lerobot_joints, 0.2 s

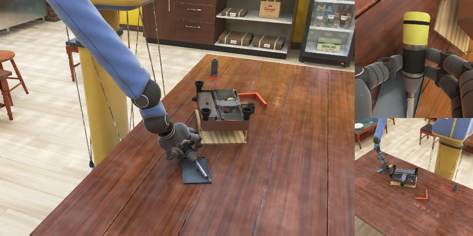R joints 57 77 -107 85 -22 33 57, 551 -578 52, 17 64 -75, 64 51 57, 31, tips 0 -27 177, 15 26 178, -15 26 178. Torso joints 927. Base. Camera 874 -1565 757, -30 82 -48, 94 35 1
{"j1.pos": 57.1, "j2.pos": 76.6, "j3.pos": -107.4, "j4.pos": 85.3, "j5.pos": -22.3, "j6.pos": 33.2, "j7.pos": 57.4, "grip.pos": 20, "thumb_x.pos": 0.0, "thumb_y.pos": -27.3, "thumb_z.pos": 177.1, "index_x.pos": 15.2, "index_y.pos": 26.1, "index_z.pos": 177.7, "middle_x.pos": -15.2, "middle_y.pos": 25.9, "middle_z.pos": 178.0, "t1.pos": 926.6, "forward.pos": 0.0, "left.pos": 0.0, "turn_left.pos": 0.0}

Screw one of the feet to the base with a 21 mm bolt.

{"j1.pos": 57.2, "j2.pos": 76.6, "j3.pos": -107.4, "j4.pos": 85.3, "j5.pos": -22.4, "j6.pos": 33.3, "j7.pos": 57.4, "grip.pos": 10, "thumb_x.pos": 0.0, "thumb_y.pos": -4.3, "thumb_z.pos": 168.1, "index_x.pos": 15.2, "index_y.pos": 9.1, "index_z.pos": 171.9, "middle_x.pos": -15.2, "middle_y.pos": 8.9, "middle_z.pos": 171.9, "t1.pos": 926.8, "forward.pos": 0.0, "left.pos": 0.0, "turn_left.pos": 0.0}
